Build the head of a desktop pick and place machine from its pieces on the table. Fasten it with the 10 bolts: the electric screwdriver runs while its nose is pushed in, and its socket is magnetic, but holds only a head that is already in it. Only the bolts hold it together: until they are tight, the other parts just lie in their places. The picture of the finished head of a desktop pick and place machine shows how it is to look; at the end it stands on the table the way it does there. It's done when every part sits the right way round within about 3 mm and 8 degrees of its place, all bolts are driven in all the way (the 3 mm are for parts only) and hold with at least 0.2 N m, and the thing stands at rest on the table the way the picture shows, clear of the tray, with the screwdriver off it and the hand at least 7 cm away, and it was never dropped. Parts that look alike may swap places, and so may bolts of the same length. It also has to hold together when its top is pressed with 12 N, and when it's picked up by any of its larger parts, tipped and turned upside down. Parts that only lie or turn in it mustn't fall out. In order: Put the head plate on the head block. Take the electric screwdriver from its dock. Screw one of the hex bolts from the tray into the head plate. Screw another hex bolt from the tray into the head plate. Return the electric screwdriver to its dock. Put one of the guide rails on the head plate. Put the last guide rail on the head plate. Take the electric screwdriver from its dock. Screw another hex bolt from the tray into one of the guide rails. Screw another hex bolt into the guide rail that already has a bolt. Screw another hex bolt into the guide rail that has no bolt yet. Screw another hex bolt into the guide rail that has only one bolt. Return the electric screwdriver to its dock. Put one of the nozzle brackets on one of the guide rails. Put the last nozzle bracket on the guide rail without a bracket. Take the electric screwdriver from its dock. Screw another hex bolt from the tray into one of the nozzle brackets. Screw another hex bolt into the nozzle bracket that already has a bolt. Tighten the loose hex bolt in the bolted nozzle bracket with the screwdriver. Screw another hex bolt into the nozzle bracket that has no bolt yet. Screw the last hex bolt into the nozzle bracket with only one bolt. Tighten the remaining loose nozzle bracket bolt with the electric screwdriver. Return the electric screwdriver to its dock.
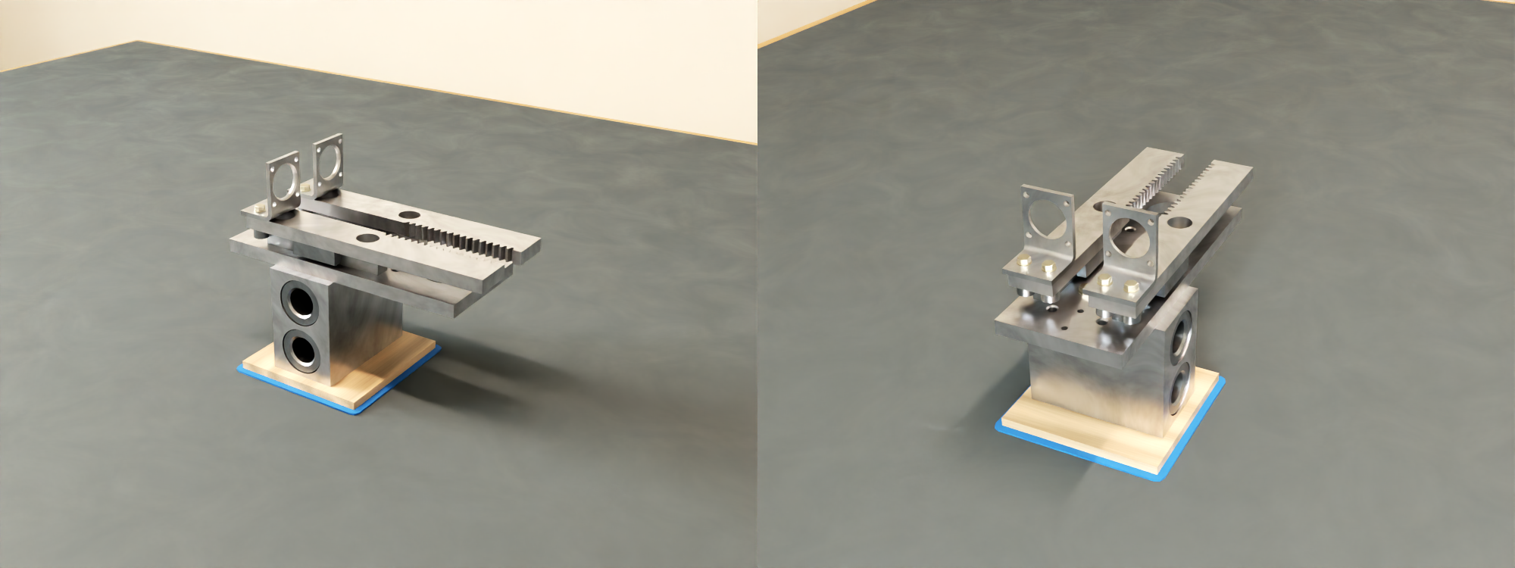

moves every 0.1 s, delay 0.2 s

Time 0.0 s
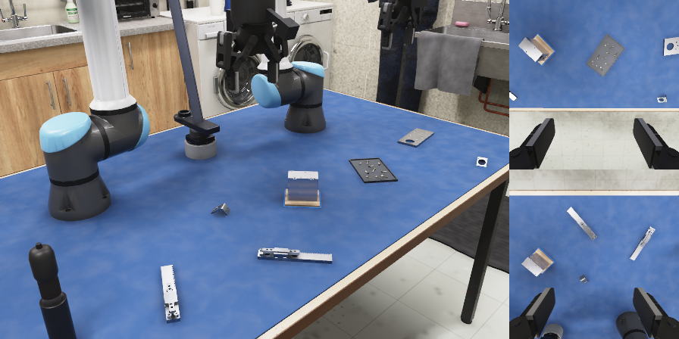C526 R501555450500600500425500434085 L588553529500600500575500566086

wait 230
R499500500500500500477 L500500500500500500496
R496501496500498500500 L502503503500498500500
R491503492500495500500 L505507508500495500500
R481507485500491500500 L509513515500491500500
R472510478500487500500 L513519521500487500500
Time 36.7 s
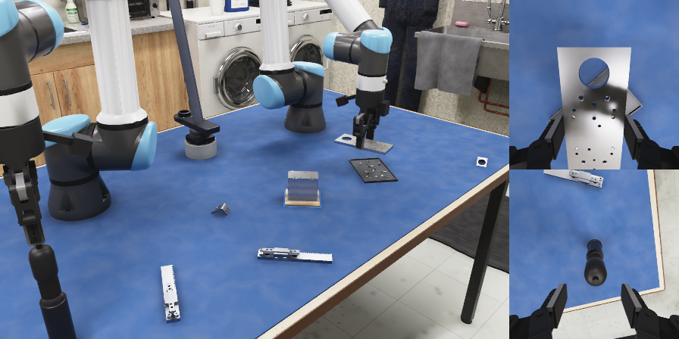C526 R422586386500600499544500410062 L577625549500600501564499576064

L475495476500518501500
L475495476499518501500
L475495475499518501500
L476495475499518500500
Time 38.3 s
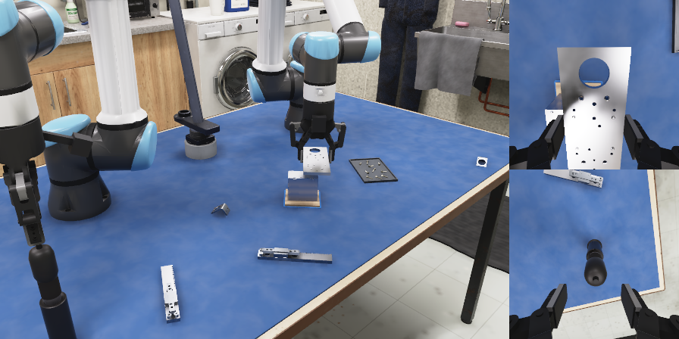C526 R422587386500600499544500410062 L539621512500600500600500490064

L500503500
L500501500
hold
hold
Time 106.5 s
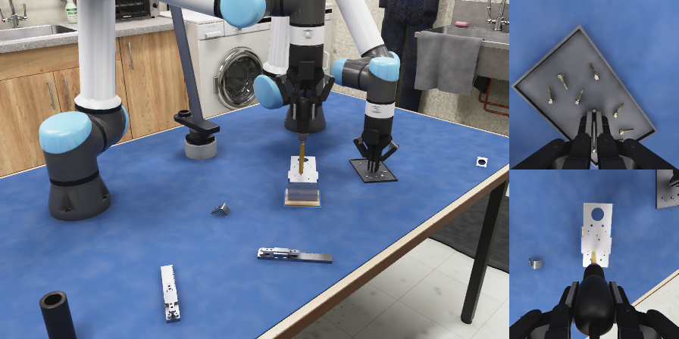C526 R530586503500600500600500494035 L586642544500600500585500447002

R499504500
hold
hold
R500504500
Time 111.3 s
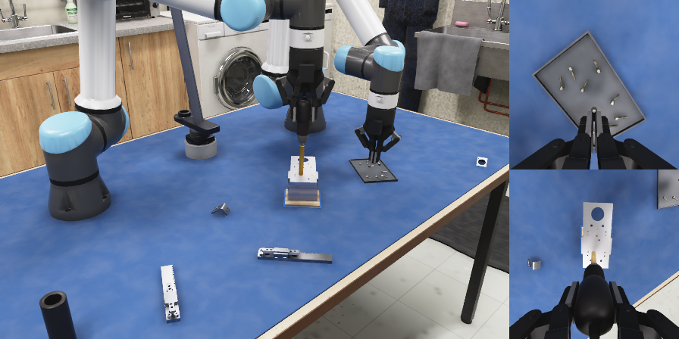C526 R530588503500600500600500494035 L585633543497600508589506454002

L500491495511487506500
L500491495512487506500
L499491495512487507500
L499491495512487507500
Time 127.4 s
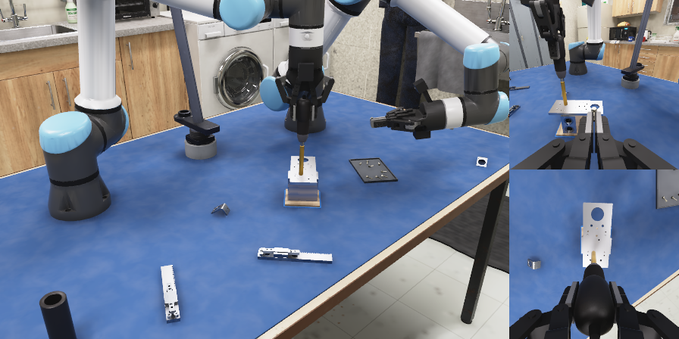C526 R530586503500600500600500494035 L578599522401514507507500600002

R504479501
R510477504
R518476507
R525476511
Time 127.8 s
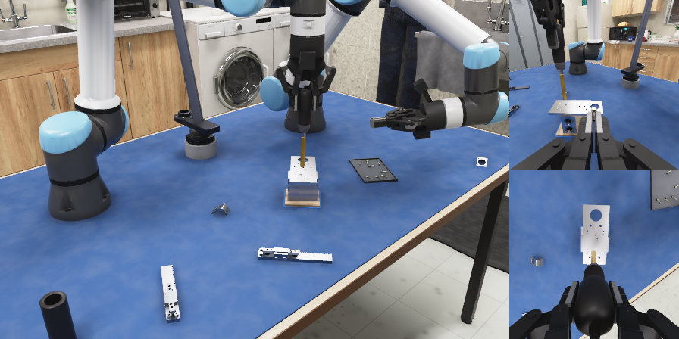C526 R532579504500600500600500494035 L578599522401514507507500600002

R531477513
R534476514
R534476513
R534477513
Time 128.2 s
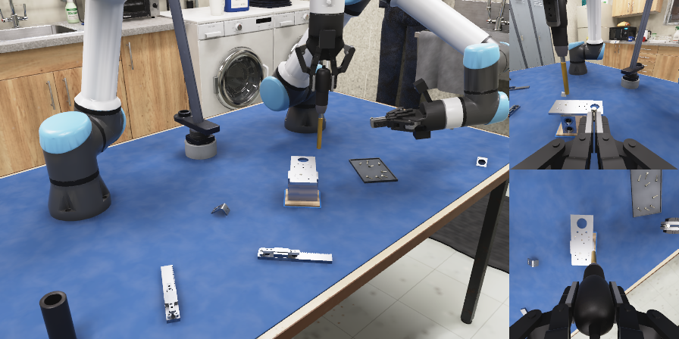C526 R544568509500600499600500494035 L578599522401514507507500600002

R534477514
R534476514
R533477514
R533478513
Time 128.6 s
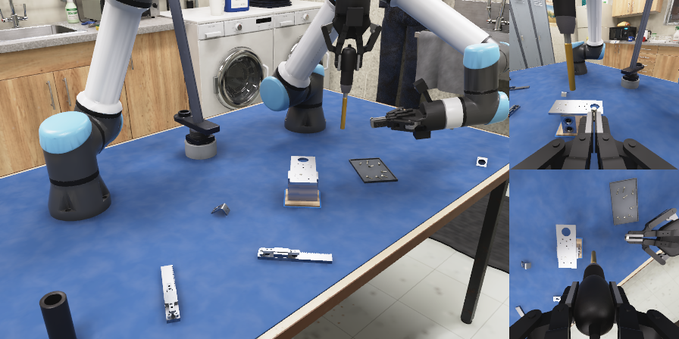C526 R559558515500600500600500494035 L578599522401514507507500600002

R531480513
R526485511
R519492507
R510499503
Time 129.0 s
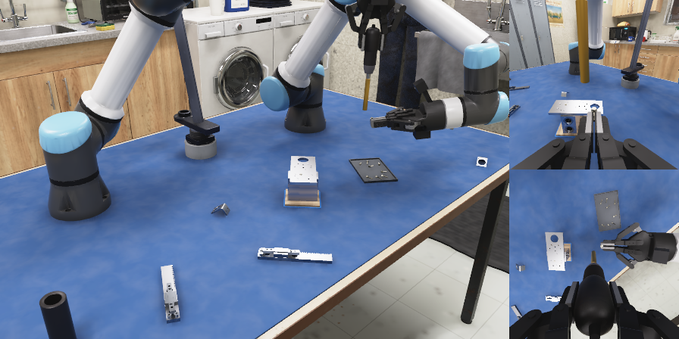C526 R572549521500600500600500494035 L578599522401514507507500600002

R504504502
R501505501
R500503500
R500500500
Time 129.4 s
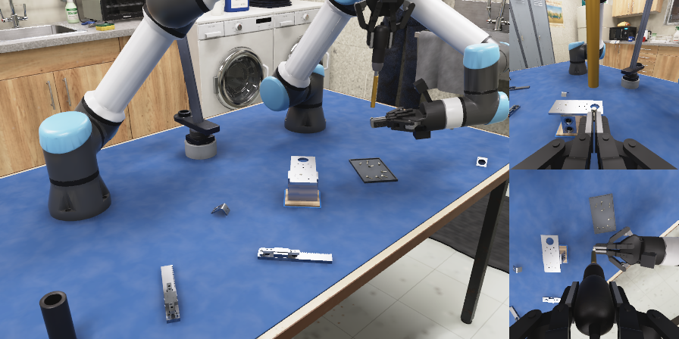C526 R575550522500600500600500494035 L578599522401514507507500600002

hold
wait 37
R501499500
R502500500500500501500
R501503500
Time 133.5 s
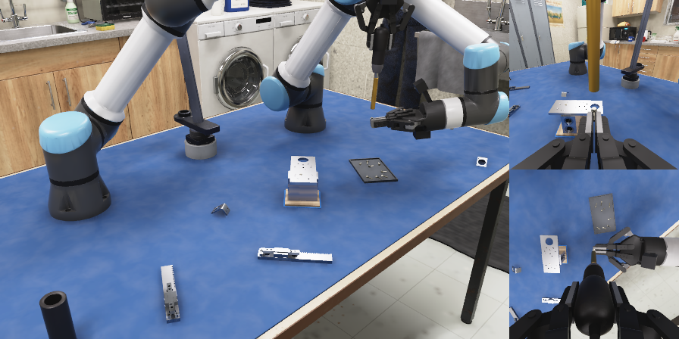C526 R575551522500600500600500494035 L578599522401514507507500600002

R500506500
R500507500
R500508500
R500508500
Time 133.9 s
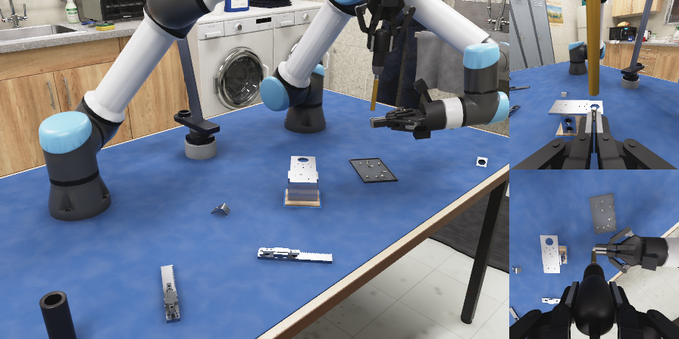C526 R576553522499600500600501494035 L578599522401514507507500600002

R500507500
R500506500
R500504500
R500504500
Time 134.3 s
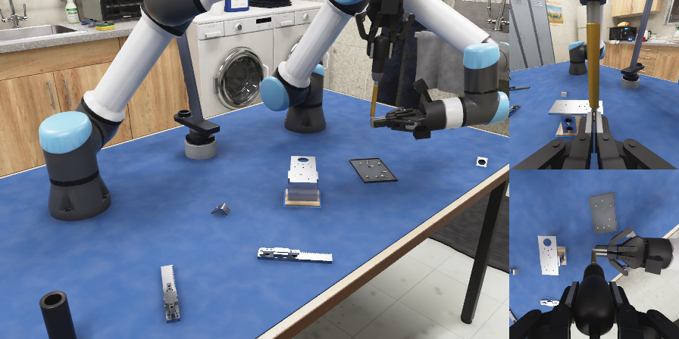C526 R576556522499600500600501494035 L578599522401514507507500600002

R500505500
R500507500
R500506500
R500505500
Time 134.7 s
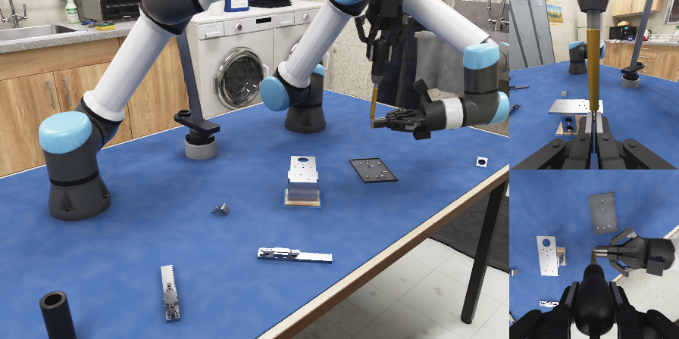C526 R576557522499600500600501494035 L578600522401515507507500600002

hold
R500501500
hold
R500501500
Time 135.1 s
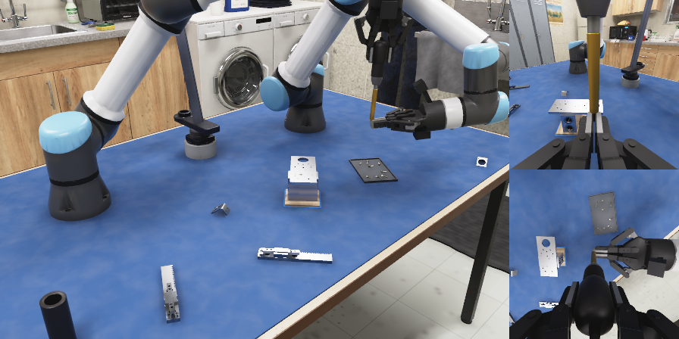C526 R576558522499600500600501494035 L578600522401515507507500600002

hold
hold
hold
hold
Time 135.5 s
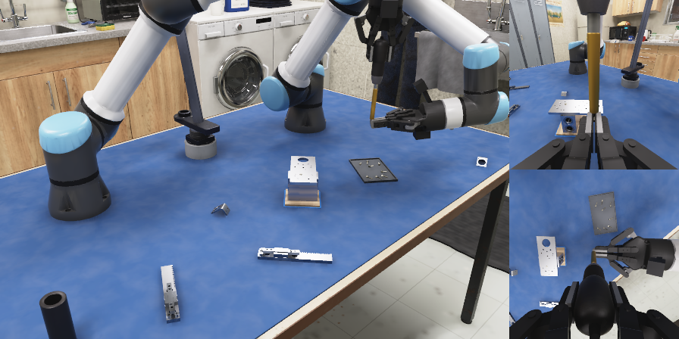C526 R576558522500600500600500494035 L578600522401515507507500600002

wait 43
L500499501500499500514
L500499501500499500506
hold
R499499500
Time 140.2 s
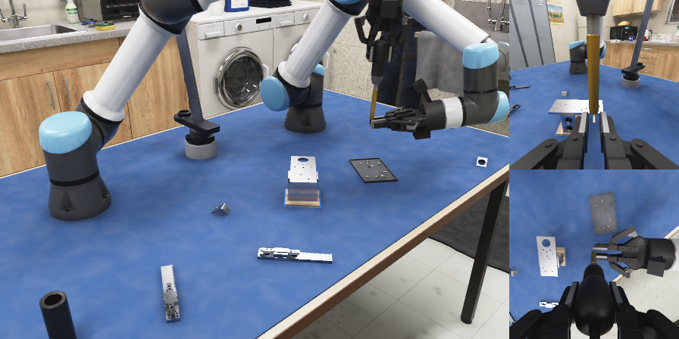C526 R576558522499600500600501494035 L578599522401515506506500600011

R498498500
R495497500
R491496499 L502500499
R484499497 L506499499
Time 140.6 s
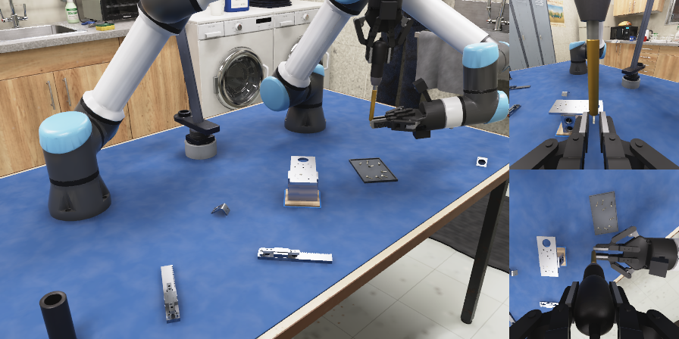C526 R575558522499600500600501494035 L578599523401515506506500600012

R478505495 L510499499
R472509493 L514498499
R468513491 L516498499
R465515490 L513498499
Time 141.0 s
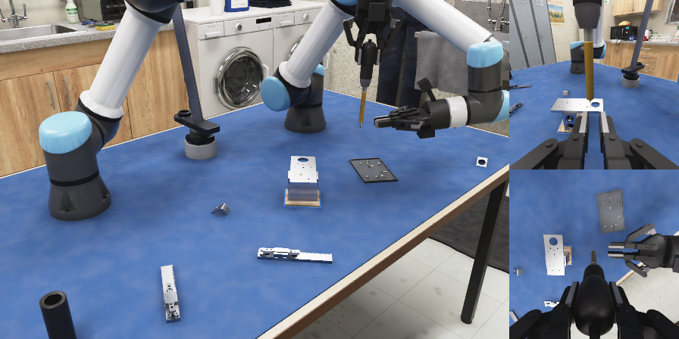C526 R565560520499600500600501494035 L582599522401515506506500600012

R464516490 L509499500
R464515490 L505499500
R465515490500500499500
R466515491
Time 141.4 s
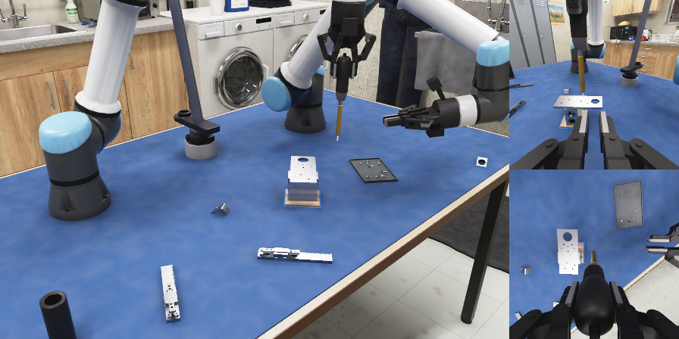C526 R550568515500600500600500494035 L587598522401515506506500600012

R467516491
R474515492
R482514495
R489513497
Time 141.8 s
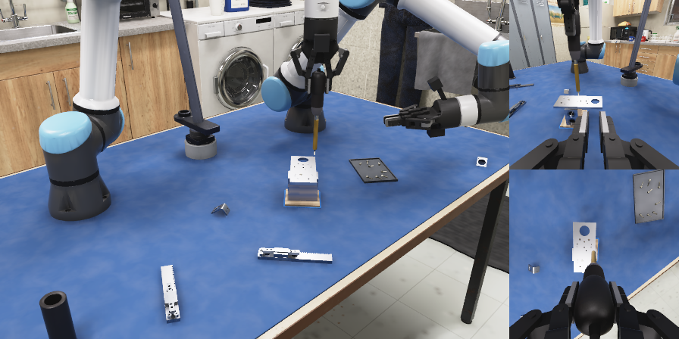C526 R536575512501600500600499494035 L587598522401515506506500600012

R495511499
R499509500
R500505500
R500502500
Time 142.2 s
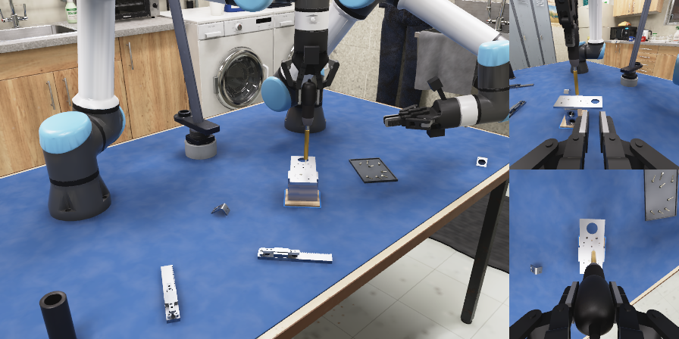C526 R533581511500600500600500494035 L587598522401515506506500600012

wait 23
R500499499
R500501499
R500502499
R500504500
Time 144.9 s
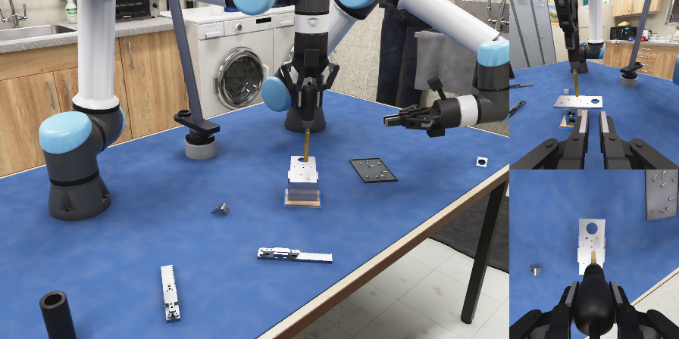C526 R533581511500600500600500494035 L587598522401515506506500600012

R500504500
R500504500
R500502500
R500501500
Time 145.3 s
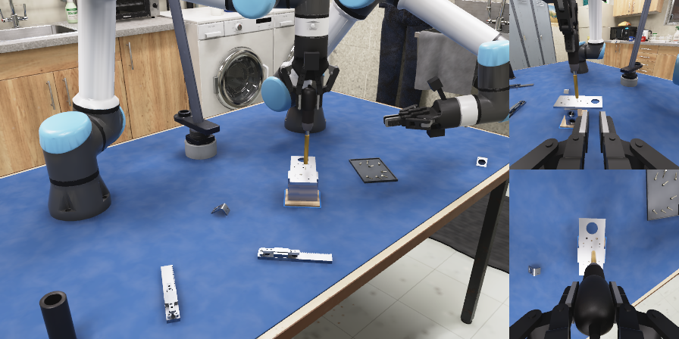C526 R533583511500600500600500494035 L587598522401515506506500600012

hold
hold
hold
hold
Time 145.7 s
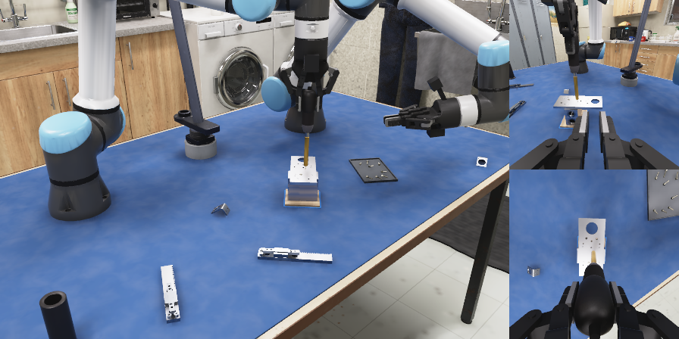C526 R533584511500600500600500494035 L587598522401515506506500600012

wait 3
R500500500
R500502500
R500505500
R500505500
R500504500
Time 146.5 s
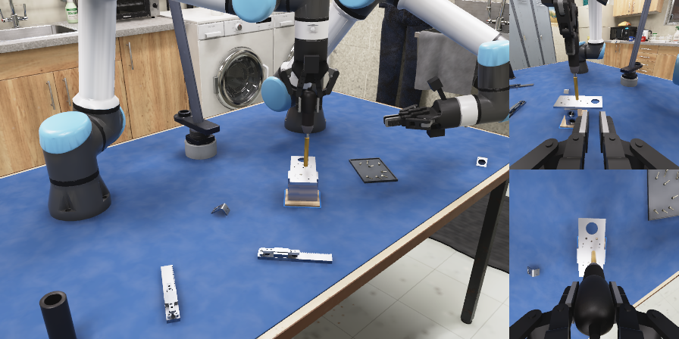C526 R533585511500600500600500494035 L587598522401515506506500600012

hold
hold
hold
hold
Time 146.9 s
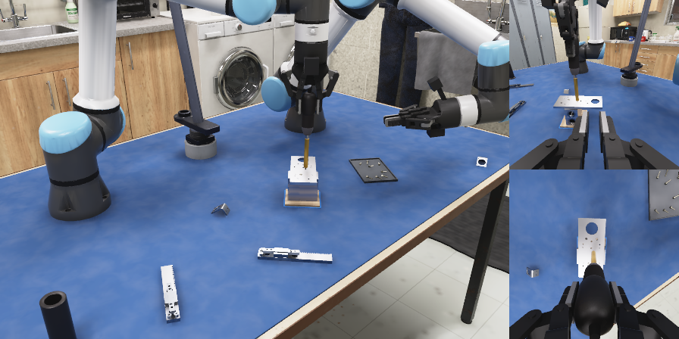C526 R533586511500600500600500494035 L587598522401515506506500600012

R500504500
hold
R500504500
R500504500
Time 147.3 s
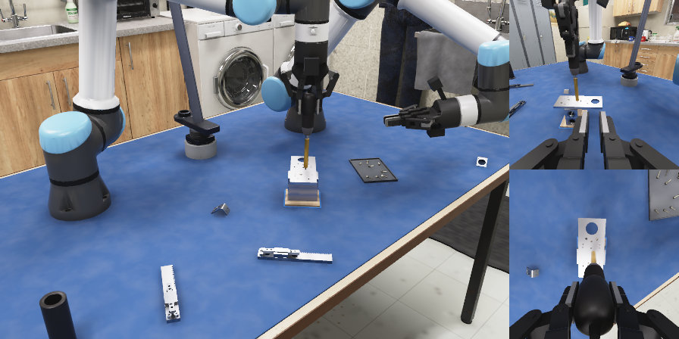C526 R533586511500600500600500494035 L587598522401515506506500600012

hold
R500504500
R500505500
hold
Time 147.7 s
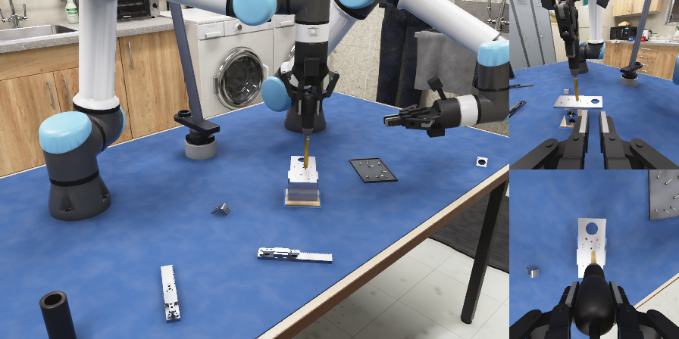C526 R533586511500600500600500494035 L587598522401515506506500600012

hold
hold
hold
hold
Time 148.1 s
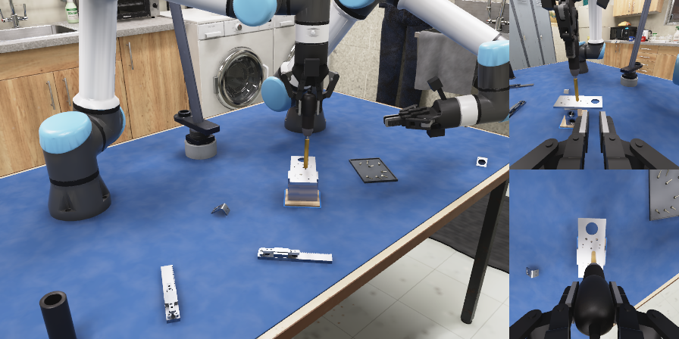C526 R533586511500600500600500494035 L587598522401515506506500600012

R500505500
hold
hold
hold
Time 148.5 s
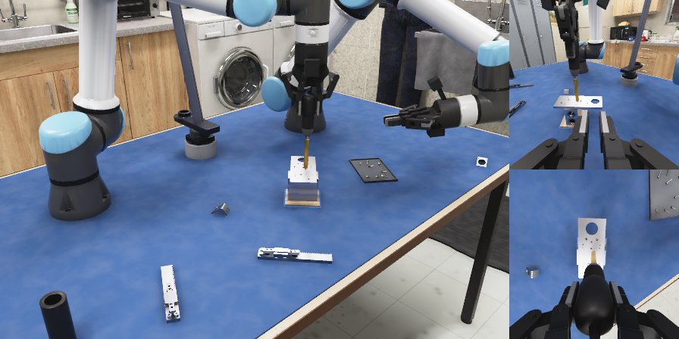C526 R533587511500600500600500494035 L587598522401515506506500600012

hold
hold
R499505500
hold
